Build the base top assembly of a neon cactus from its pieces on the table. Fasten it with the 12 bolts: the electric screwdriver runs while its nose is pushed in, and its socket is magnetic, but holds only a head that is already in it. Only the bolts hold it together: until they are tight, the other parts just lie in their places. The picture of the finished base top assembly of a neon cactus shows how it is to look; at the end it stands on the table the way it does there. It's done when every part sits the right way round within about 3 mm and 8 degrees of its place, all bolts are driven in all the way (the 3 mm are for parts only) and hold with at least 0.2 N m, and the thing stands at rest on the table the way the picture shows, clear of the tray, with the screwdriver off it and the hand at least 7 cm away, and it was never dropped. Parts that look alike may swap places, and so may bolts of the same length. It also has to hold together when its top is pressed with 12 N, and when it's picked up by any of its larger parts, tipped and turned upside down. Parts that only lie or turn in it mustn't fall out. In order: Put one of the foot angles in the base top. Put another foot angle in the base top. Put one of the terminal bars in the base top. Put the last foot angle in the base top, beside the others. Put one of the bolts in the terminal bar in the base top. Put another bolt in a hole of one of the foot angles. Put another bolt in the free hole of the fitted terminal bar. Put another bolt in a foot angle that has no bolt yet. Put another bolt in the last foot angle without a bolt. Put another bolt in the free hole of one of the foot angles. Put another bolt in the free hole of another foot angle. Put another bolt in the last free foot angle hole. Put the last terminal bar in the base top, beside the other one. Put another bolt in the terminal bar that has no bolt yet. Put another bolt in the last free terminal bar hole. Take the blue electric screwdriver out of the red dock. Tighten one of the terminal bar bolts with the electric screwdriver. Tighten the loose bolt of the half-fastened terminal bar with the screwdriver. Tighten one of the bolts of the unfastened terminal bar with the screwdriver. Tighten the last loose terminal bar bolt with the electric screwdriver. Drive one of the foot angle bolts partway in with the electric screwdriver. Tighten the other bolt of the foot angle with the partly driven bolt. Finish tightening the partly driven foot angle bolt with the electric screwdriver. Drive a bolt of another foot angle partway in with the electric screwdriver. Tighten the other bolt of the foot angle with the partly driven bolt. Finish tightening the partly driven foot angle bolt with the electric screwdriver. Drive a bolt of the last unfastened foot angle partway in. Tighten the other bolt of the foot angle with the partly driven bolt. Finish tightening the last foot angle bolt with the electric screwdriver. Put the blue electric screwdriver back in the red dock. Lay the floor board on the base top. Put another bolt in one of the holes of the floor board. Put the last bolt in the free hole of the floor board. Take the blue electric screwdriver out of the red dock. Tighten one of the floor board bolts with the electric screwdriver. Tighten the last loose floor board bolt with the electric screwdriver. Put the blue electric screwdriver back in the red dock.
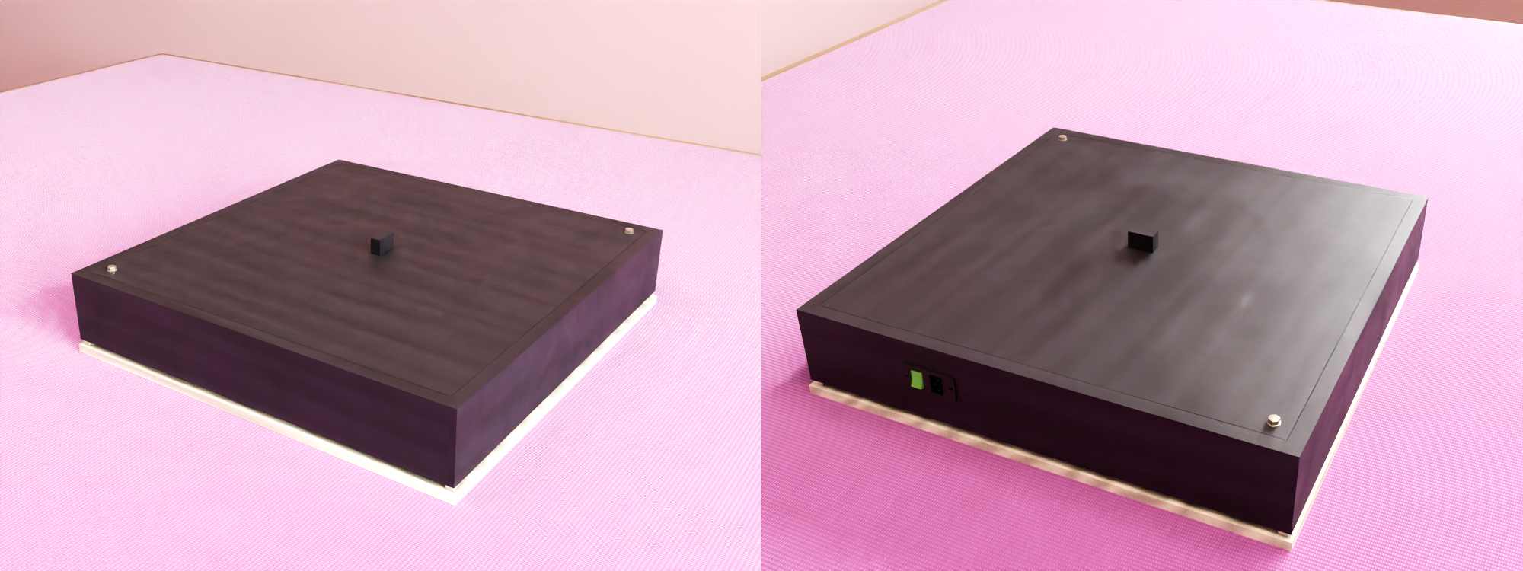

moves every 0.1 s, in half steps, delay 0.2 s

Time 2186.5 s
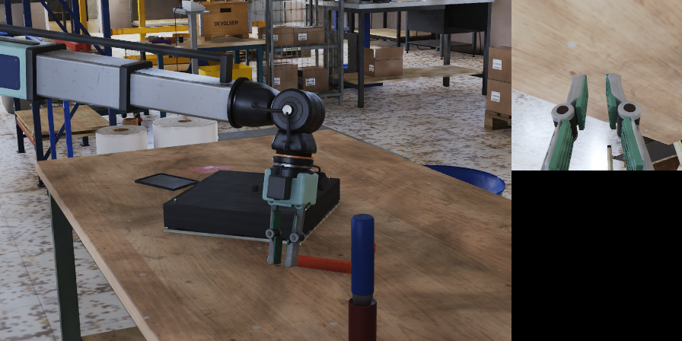C514 R508615568487597479586500449017e493558591

R503452495501498498500
R508434491503496499516
R515414478506490497500
R523398463509484496515
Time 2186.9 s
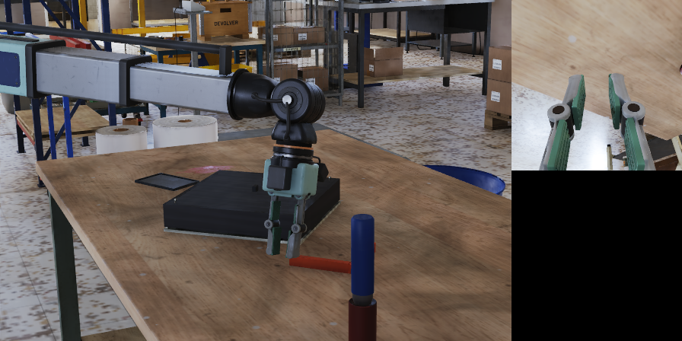C514 R508610568488597479586500449027e493554590

R536390445513476494500
R544394431518468492509
R553404419521462491500
R556416412524460490500
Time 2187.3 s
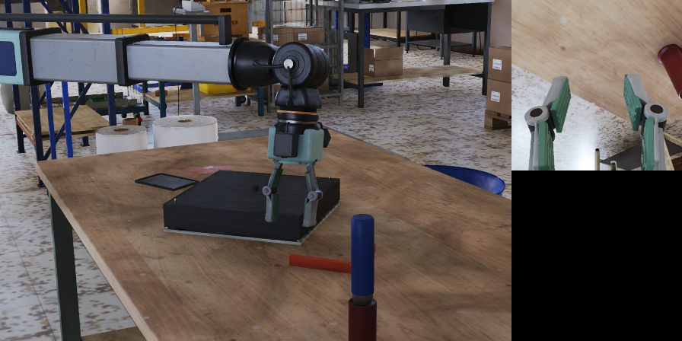C514 R512595562492598483590500457056e494541585

R557428411526458491500
R558440406527458492500
R558452406528458495500
R558460402527458497500
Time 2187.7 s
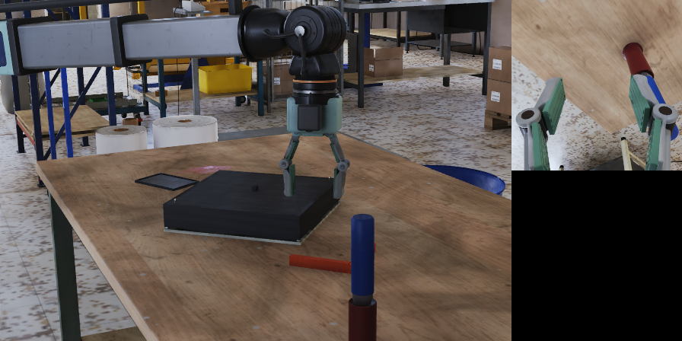C514 R520582549499600495597500477060e499528568

R557470408526460499500
R550482416523462499500
R541494431519470499500
R531504449514476499500
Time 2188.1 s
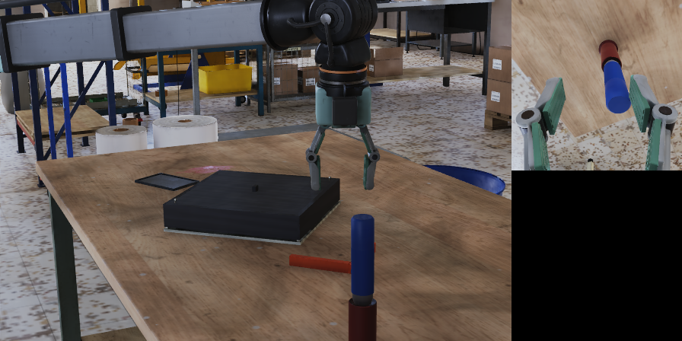C514 R529576535500600509600500499060e508522546

R520512468509484500500
R513516482506492501500
R505516491
R502512497
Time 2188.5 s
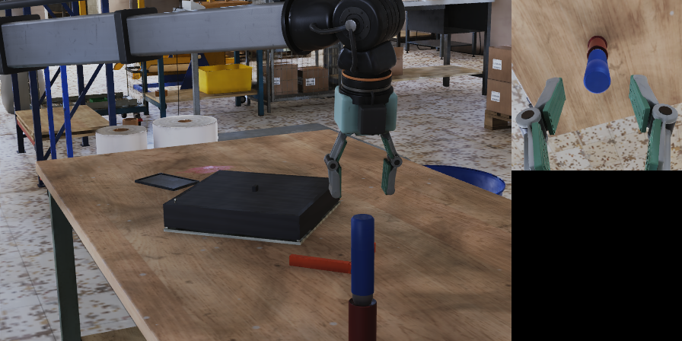C514 R534576527498599517599500512060e515522533

R501508498
hold
hold
hold
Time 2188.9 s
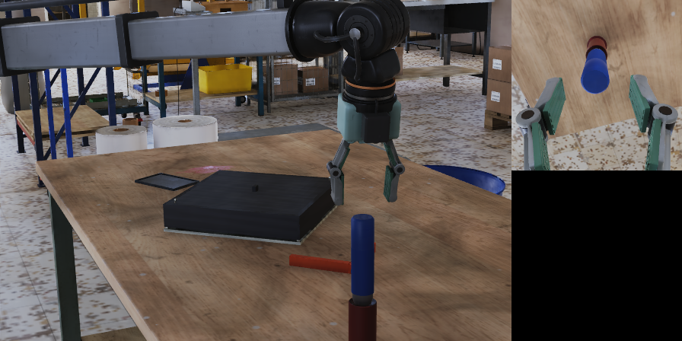C514 R534578526498598518599500512060e516524531

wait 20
R500504500
R499526502
R497554501
R497574501
R497584501
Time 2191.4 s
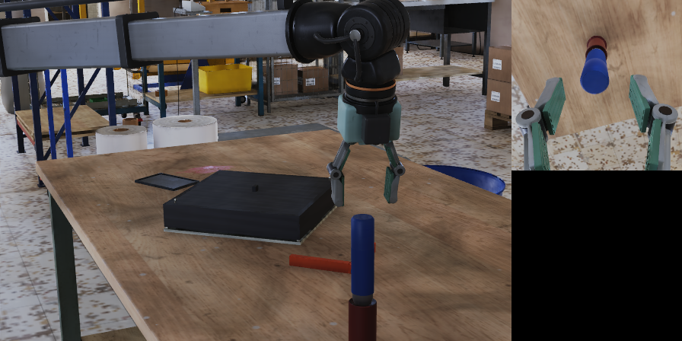C514 R534579526498598518599500512060e516525531

R496580500
R498574499
R498564499
R500552500
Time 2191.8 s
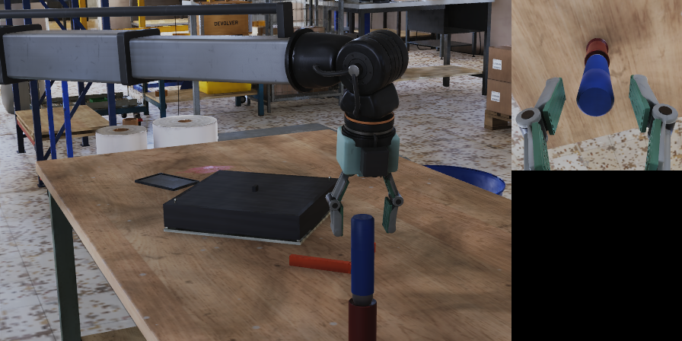C514 R534590526498598518599500512060e515535531

R500534500
hold
R500508500
hold
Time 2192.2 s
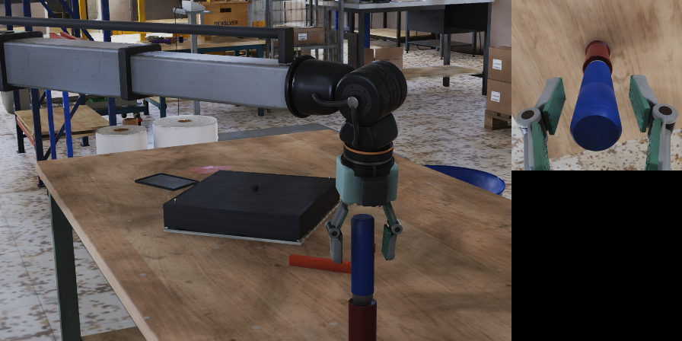C514 R534599526498598518599500512060e515543531

hold
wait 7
R500500500500500500460
R500500500500500500460
R500500500500500500460
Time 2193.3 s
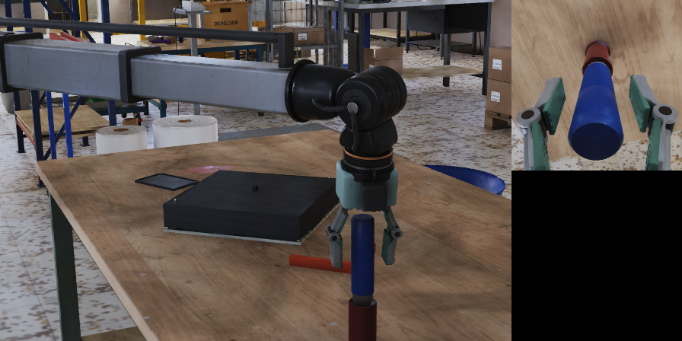C514 R534600526498598518599500512060e515544531

R500500500500500500466
hold
hold
hold
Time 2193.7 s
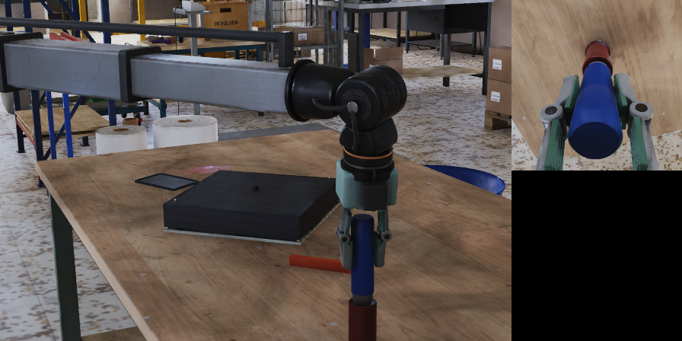C514 R534600526498598518599500512032e515544531

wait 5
R500500500
R500496500
R500490500
R500480500
R500468500
R498452499
R498440499
R500426500
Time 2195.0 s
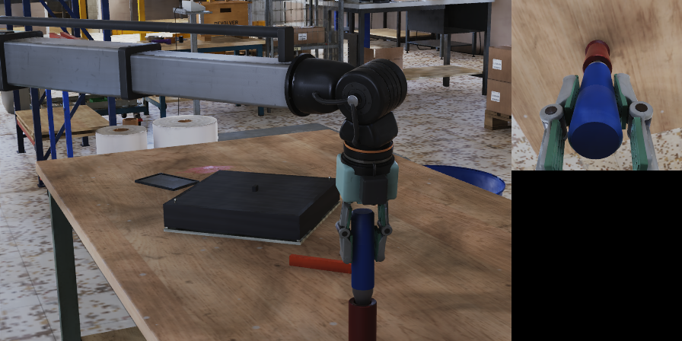C514 R534598526498598518599500512032e515542531

R500414500
R499408502
R499410502
R500414500
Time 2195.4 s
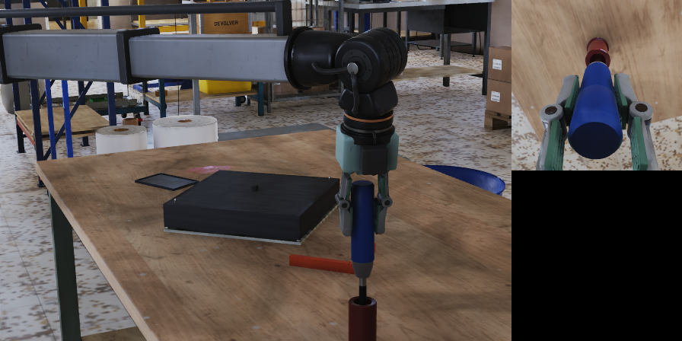C514 R534587526498598518599500512032e515533531

R500426500
R500440500
R500456500
R500472500
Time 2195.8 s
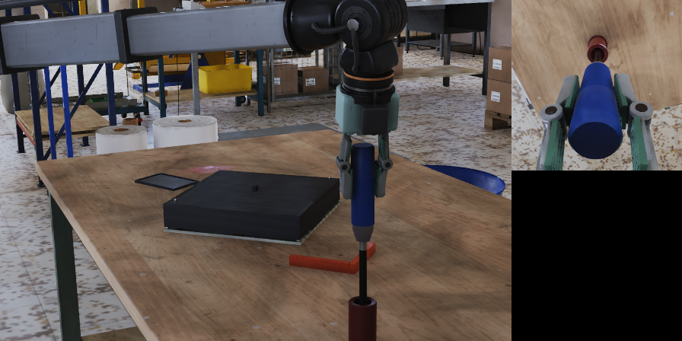C514 R534575526498598518599500512032e515522531

hold
hold
hold
hold
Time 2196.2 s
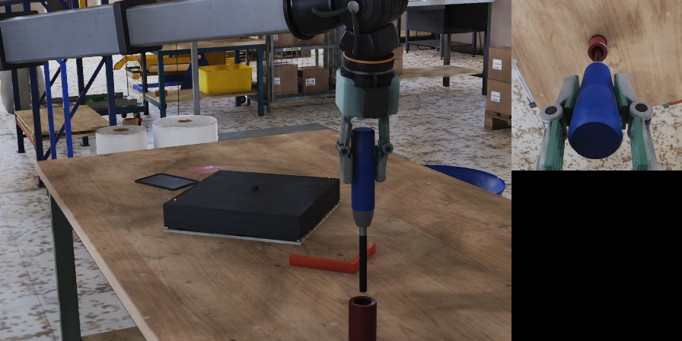C514 R534570526498598518599500512032e515517531

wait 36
R498492503
R496488507
R491484516
R484484528
R475486548
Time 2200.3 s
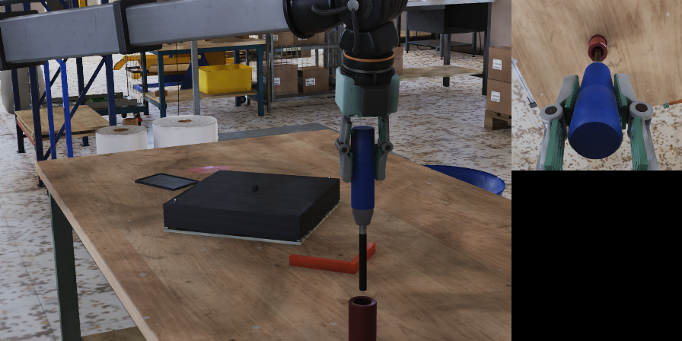C514 R534569526498598518599500512032e515516531

R466488568
R457490593
R447492610
R440492622
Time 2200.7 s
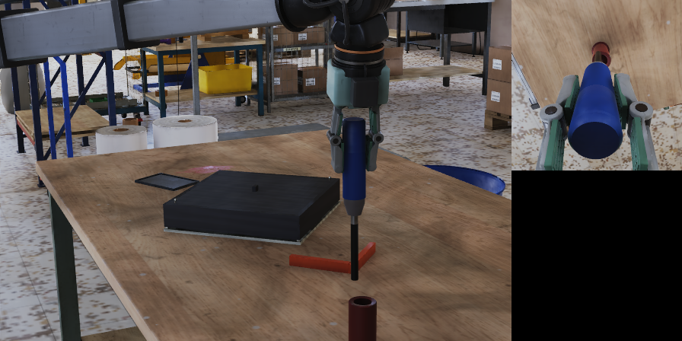C514 R531567531498598518599500512032e512514537

R435492627
R437494627
R439496628
R436496629
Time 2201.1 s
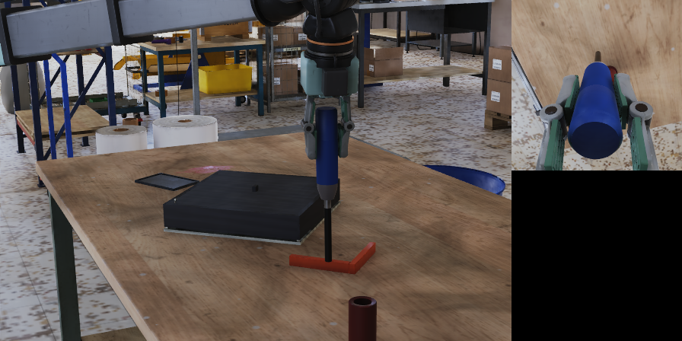C514 R522566549498598517599500512032e503514553

R434494628
R434496628
R437498627
R440502627
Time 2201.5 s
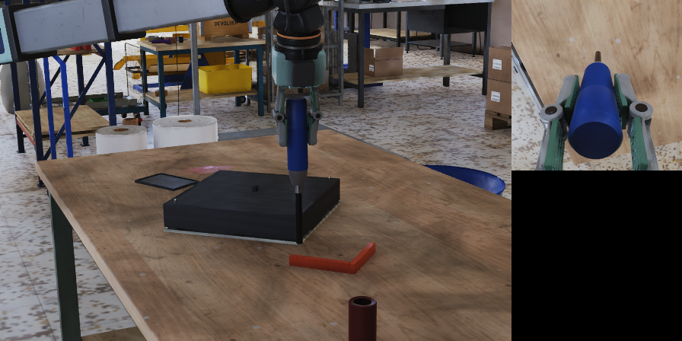C514 R514566567498598517599500512032e493514572

R438502626
R439504628
R438504630
R441504632
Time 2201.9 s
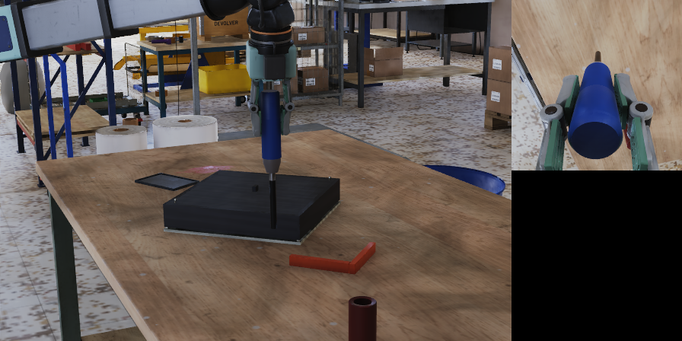C514 R503566589498598517599500512032e483514590

R441504632
R439506631
R435508631
R433508630
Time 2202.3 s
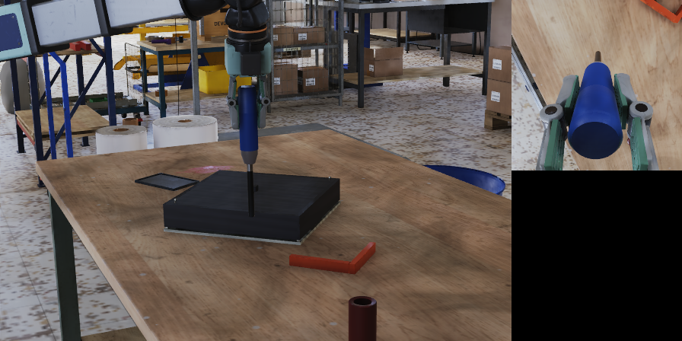C514 R494567609498598517599500512032e473515609

R434506628
R434506628
R436506629
R436506629
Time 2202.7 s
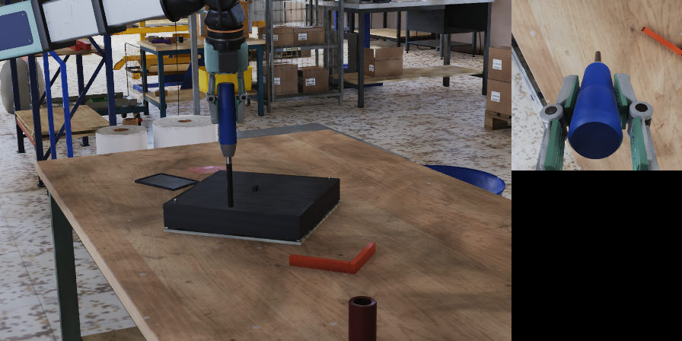C514 R484569629498598517599500512032e462517626

R438506630
R439510628
R439514628
R439514628
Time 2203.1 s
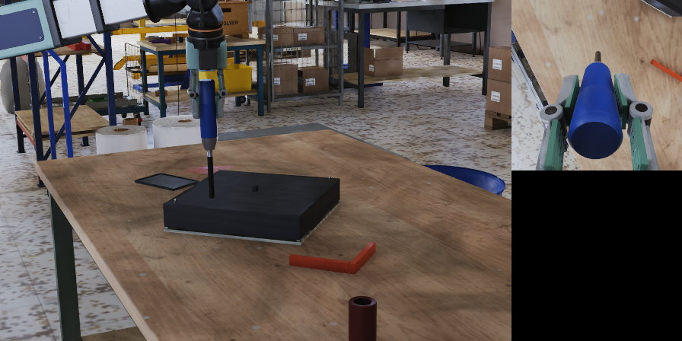C514 R475570649498598517599500512032e452519644

R438514630
R438516630
R437520627
R443524617
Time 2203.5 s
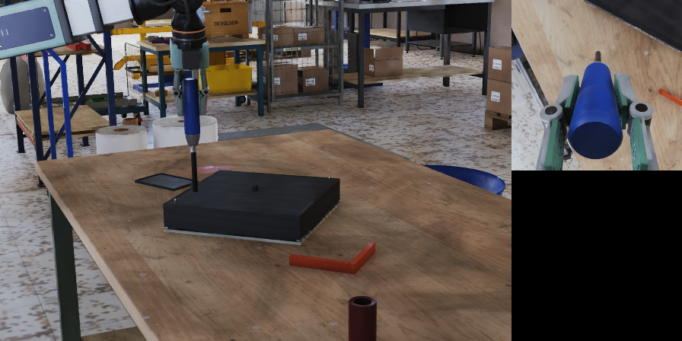C514 R465572668498598517599500512032e442521660

R452526601
R463526578
R473524556
R483520534
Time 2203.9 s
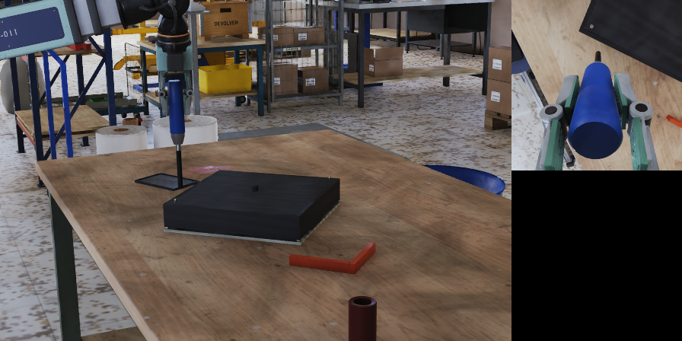C514 R456576687498598517599500512032e434524675

R489518519
R495514509
R496510502
hold
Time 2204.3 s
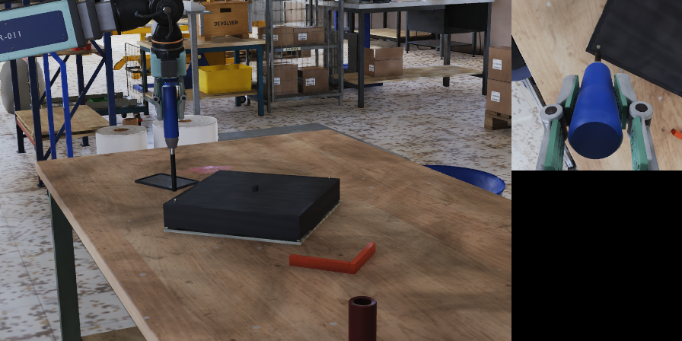C514 R453580694497598518599500512032e430527681

R500502500
hold
hold
hold
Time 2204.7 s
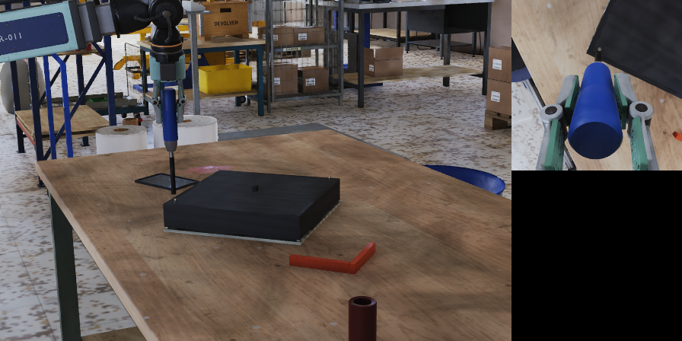C514 R453581695497598518599500512032e430528681

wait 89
R499500502
R500502504
R502506505
R503508506
R502510505
R502510505
